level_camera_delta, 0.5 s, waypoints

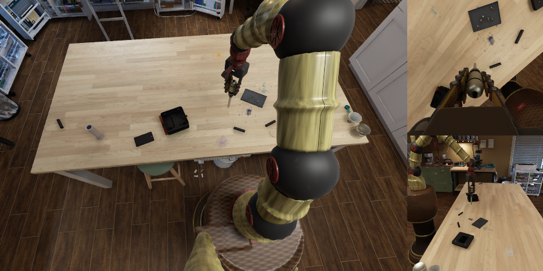R 142 729 585, 1 100 0, 77 -1 -63, 32. Base. Camera 974, 0 91 42, 100 0 0

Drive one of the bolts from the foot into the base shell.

R307500495501538501468 B500500500
